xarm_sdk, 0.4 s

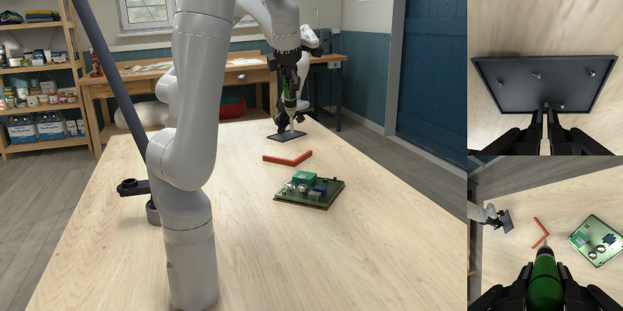R 386 110 1059, 17 44 -88, 4 -90 -44, 37. L 495 602 790, -17 33 -93, -89 -46 0, 6. Camera 71 -945 1265, 12 93 -34, 99 -16 -7
right.set_servo_cartesian([386.3, 109.7, 1059.2, -153.3, -9.9, -2.4])
right.set_gripper_position(367)
left.set_servo_cartesian([495.3, 602.0, 790.5, -179.9, 22.0, -62.6])
left.set_gripper_position(60)

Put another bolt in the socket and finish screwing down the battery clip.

right.set_servo_cartesian([386.2, 109.5, 1060.4, -153.1, -9.9, -2.5])
right.set_gripper_position(282)
left.set_servo_cartesian([497.2, 597.4, 789.9, -180.1, 14.8, -62.9])
left.set_gripper_position(80)
